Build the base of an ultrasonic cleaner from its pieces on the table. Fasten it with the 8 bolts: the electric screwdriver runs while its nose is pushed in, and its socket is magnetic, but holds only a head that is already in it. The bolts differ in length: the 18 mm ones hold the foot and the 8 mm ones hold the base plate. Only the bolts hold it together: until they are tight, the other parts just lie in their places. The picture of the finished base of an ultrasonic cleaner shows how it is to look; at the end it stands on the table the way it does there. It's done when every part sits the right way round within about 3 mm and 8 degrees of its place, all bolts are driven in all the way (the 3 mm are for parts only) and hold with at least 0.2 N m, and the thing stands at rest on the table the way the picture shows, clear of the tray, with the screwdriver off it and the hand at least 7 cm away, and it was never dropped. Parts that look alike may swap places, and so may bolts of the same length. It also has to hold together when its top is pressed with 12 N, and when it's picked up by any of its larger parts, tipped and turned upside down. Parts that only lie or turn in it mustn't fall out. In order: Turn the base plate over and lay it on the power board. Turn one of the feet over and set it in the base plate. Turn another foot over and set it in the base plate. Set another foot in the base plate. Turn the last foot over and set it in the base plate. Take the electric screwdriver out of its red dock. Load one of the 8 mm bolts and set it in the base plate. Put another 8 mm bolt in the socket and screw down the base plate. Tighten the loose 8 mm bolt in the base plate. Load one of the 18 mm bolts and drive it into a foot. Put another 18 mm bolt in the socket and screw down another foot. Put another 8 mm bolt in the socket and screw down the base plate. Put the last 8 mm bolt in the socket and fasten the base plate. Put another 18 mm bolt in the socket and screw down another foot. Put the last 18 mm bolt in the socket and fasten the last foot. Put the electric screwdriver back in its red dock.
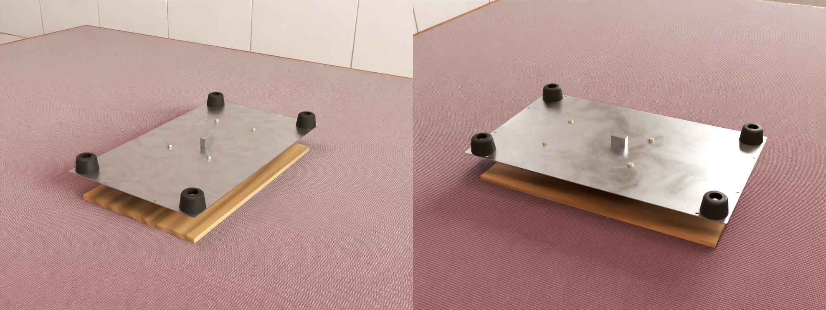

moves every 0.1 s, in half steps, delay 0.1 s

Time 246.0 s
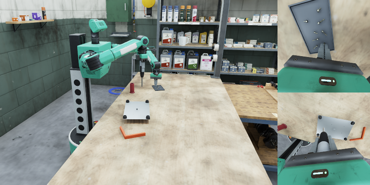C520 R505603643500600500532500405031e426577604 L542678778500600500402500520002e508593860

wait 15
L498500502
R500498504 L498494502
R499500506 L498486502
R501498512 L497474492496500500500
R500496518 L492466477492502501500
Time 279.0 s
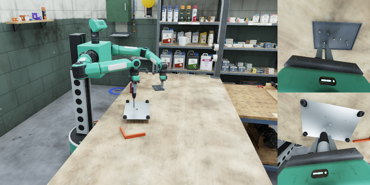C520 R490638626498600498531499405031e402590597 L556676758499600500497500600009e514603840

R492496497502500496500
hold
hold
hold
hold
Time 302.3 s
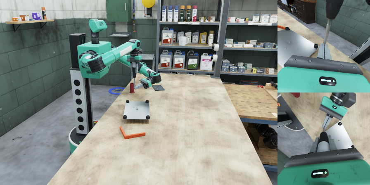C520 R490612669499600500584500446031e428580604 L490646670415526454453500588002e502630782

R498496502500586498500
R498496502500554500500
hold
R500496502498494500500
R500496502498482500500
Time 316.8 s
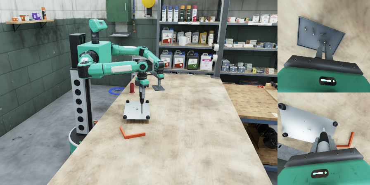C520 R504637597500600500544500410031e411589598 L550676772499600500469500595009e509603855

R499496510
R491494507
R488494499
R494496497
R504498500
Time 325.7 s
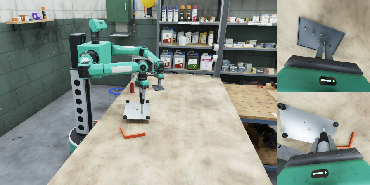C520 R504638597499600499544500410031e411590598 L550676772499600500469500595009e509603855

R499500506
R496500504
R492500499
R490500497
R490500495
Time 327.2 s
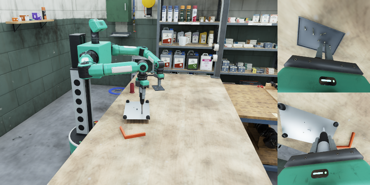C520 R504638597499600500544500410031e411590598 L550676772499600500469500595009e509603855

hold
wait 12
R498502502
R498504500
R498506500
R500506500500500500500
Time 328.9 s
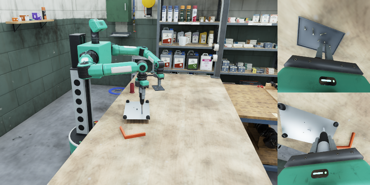C520 R504638597500600500544500410031e411590598 L550676772499600500468500595009e509603855

R500506502
R500506502
hold
R498506500
hold
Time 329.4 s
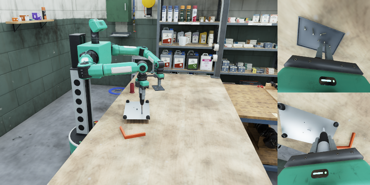C520 R504639597500600500544500410031e411591598 L550676772499600499469500595009e509603855

hold
hold
hold
hold
hold
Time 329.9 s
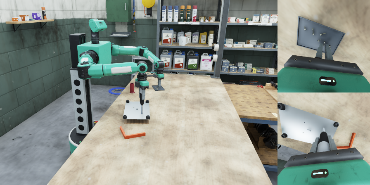C520 R504639597500600500544500410031e411591598 L550676772499600499468500595009e509603855

Re508530501
Le502498496
R500506502e506516501
L500494500500500498500
hold
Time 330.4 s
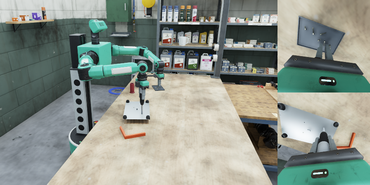C520 R504639597500600500544500410031e411594598 L550675772499600499468500595009e510602855

R498504500
hold
hold
hold
R500506502
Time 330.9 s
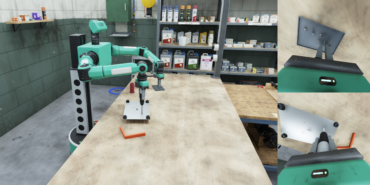C520 R504639597500600500544500410031e411594598 L550676772500600500468500595009e510603855

hold
hold
R498506500
hold
hold
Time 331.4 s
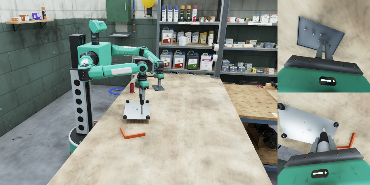C520 R504640597500600500544500410031e411594598 L550676772500600500468500595009e510603855

hold
hold
R500506502
hold
hold
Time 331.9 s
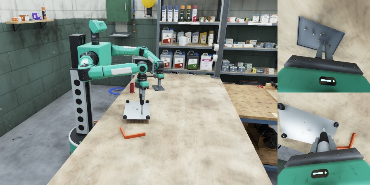C520 R504640597500600500544500410031e411594598 L550676772500600500468500595009e510603855

R498506500
hold
hold
hold
hold
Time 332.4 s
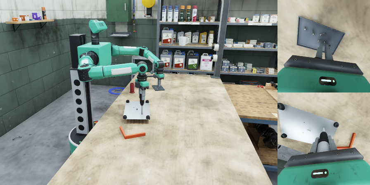C520 R504640597500600500544500410031e411594598 L550676772500600500468500595009e510603855

L498502500
L498506500
L500510500
L500510502
L500508502
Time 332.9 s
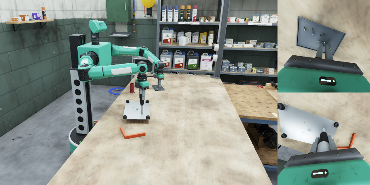C520 R504640597500600500544500410031e411594598 L550677772500600500468500595009e510604854

L500504502
L500502502
L500502502500500500503
L500502502500500500503
L500502502500500500495
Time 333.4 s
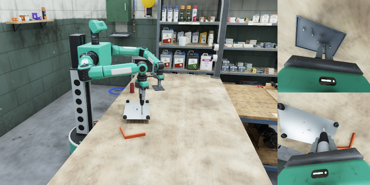C520 R504640597500600500544500410031e411594598 L550678772500600500468500595012e510604854

R500508502
L500502500500500500495
hold
hold
hold
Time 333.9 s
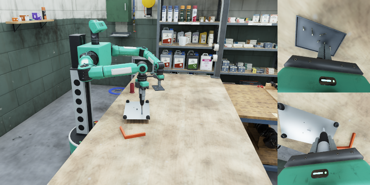C520 R504640597500600500544500410031e411595598 L550678772500600500468500595002e510604854

hold
hold
hold
hold
hold
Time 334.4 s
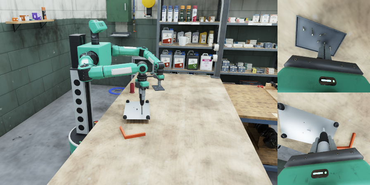C520 R504640597500600500544500410031e411595598 L550678772500600500468500595002e510604854

hold
hold
hold
hold
hold
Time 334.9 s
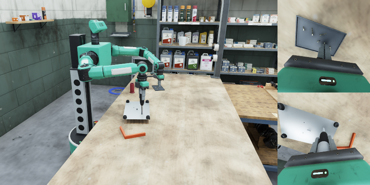C520 R504640597500600500544500410031e411595598 L550678772500600500468500595002e510604854

hold
hold
hold
hold
hold
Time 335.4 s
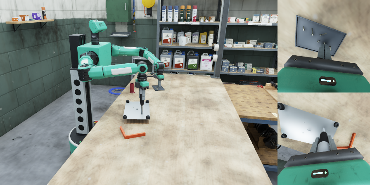C520 R504640597500600500544500410031e411595598 L550678772500600500468500595002e510604854

hold
hold
hold
hold
hold
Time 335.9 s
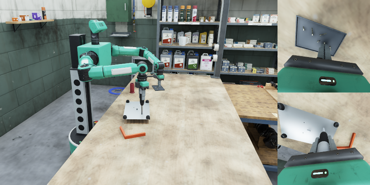C520 R504640597500600500544500410031e411595598 L550678772500600500468500595002e510604854

hold
hold
hold
hold
hold
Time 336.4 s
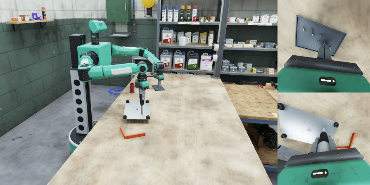C520 R504640597500600500544500410031e411595598 L550678772500600500468500595002e510604854

hold
hold
hold
hold
hold
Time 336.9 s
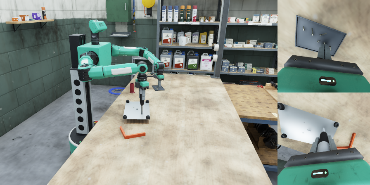C520 R504640597500600500544500410031e411595598 L550678772500600500468500595002e510604854

hold
hold
R498500500
R496478500
R494458503
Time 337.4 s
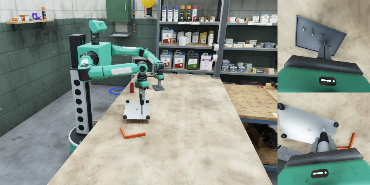C520 R504639597500600500544500410031e411594598 L550678772500600500468500595002e510604854

R491448511
R487452527
R479468548
R471482563
R464490575
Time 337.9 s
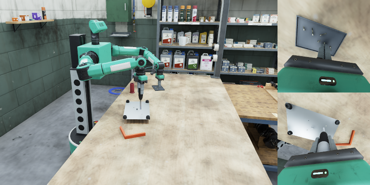C520 R501630602500600500544500410031e409593598 L550678772500600500469500595002e510604854

R460496578
R460500574
R465504565
R475512550
R484520533
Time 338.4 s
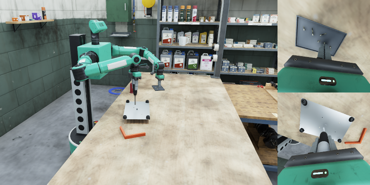C520 R491630621500600499544499410031e403593597 L550678772500600500468500595002e510604854

R492522517
R497520508
R502512504
R502506502
hold
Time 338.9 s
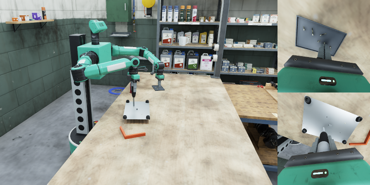C520 R489636625500600500544500410031e402595597 L550678772500600500468500595002e510604854

hold
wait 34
R498498502
R496502502
R496502504
R498500504
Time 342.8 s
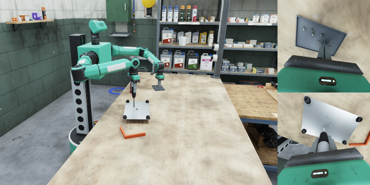C520 R489637625500600500544500410031e401595597 L550678772500600500468500595002e510604854

R495498506
R491498505
R494498501
R503498494
R508498497
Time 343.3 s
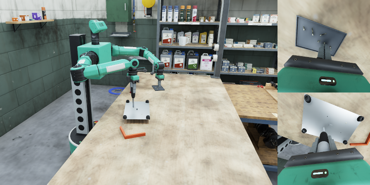C520 R488638625500600500544500410031e400595597 L550678772500600500468500595002e510604854

R509496507
R503498512
R493498509
R490498503
R492498497
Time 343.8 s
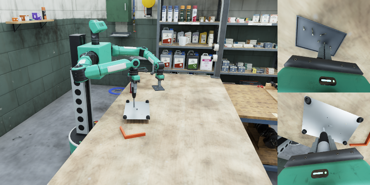C520 R489638626500600500544500410031e402595597 L550678772500600500468500595002e510604854

R498498496
R504498498
R506498505
R501500508
R495500506
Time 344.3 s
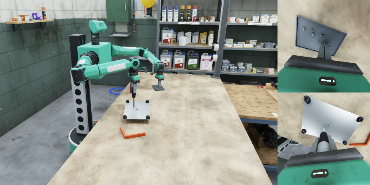C520 R489638625500600500544500410031e402595597 L550678772500600500468500595002e510604854

R494498501
hold
R498498500
Re508492501
hold
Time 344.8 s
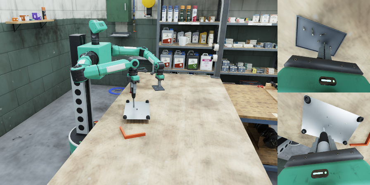C520 R489638625500600500544500410031e401595597 L550678772500600500468500595002e510604854

hold
hold
hold
hold
hold
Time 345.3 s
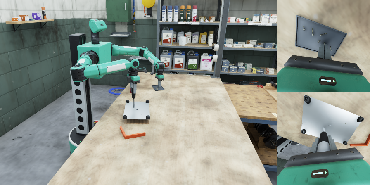C520 R489638625500600500544500410031e401594597 L550678772500600500468500595002e510604854

hold
hold
hold
hold
hold
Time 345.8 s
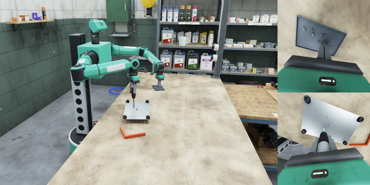C520 R489638625500600500544500410031e401594597 L550678772500600500468500595002e510604854

hold
hold
hold
R498500502
R498506502
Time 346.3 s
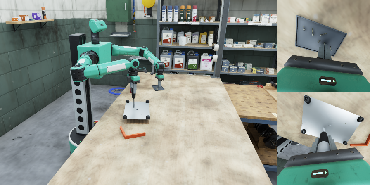C520 R489638625500600500544500410031e401594597 L550678772500600500468500595002e510604854

R498508502
R498508502
R498508502
R498508502
R498508502
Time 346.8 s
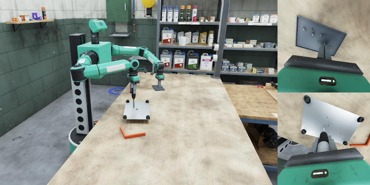C520 R489639625501600500544500410031e400594597 L550678772500600500468500595002e510604854

hold
hold
hold
R498508502
hold
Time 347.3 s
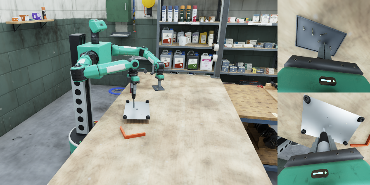C520 R489639625501600500544500410031e401594597 L550678772500600500468500595002e510604854

hold
hold
hold
hold
hold
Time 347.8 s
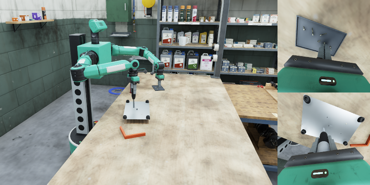C520 R489640625501600500544500410031e401594597 L550678772500600500468500595002e510604854

R498508502
hold
hold
hold
hold
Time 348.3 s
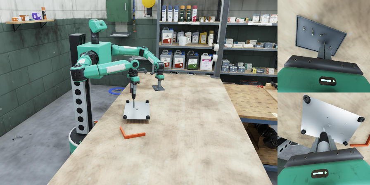C520 R489640625501600500544500410031e401595597 L550678772500600500468500595002e510604854

hold
hold
hold
hold
Re512560503
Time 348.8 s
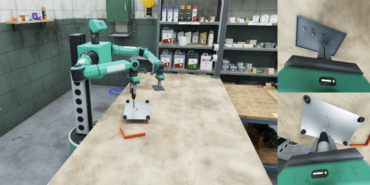C520 R489640625500600500544499410031e401595597 L550678772500600500468500595002e510604854

Le500502498
R498508500e506530503
hold
R498508502
hold
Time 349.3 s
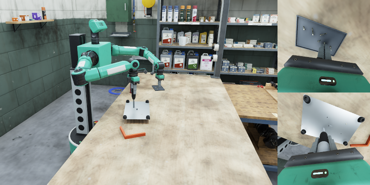C520 R489640625500600500544500410031e402602597 L550678772500600500468500595002e510604854

R498508502
hold
hold
hold
R498508502
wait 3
L498500502
L498494502
R498500502 L496484498500500502500
R498476500 L493470489498498504500
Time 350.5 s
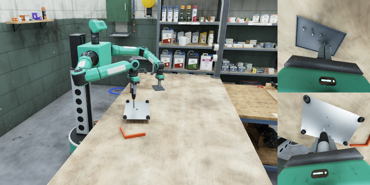C520 R489640625500600500544500410031e402602597 L550678772499600500468500595002e510604854

R498452502 L488464477495498508500
R499440508 L480466458490496515500
R504444521 L474472441486492521500
R511456529 L468478426483490526500
R519464534 L464484418481490528500
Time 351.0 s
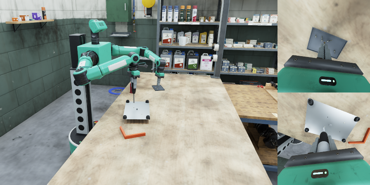C520 R490628627500600500544500410031e405600597 L546670761487599491464503593002e511603850

R522472539 L461482411479490530500
R522478543e543488509 L459480411479490530500
R521478545e541478508 L459478411481490530500
R522474543e541474508 L463480416481490528500
R520474542e541476510 L466478418481488528500
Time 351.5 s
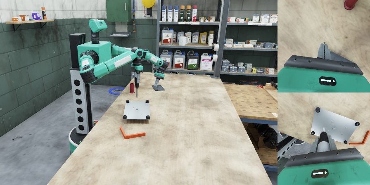C520 R496622638500600500544500410031e415597599 L536665737462588472454508588002e514609837

R521472545e539472512 L470474420479488528500
R521474546e541468512 L469472416479490530500e498530445
R521476546e541468514 L465478414479490530500
R521474545e540468516 L467478412481490530500
R521472545e538460518 L469472412481488528500
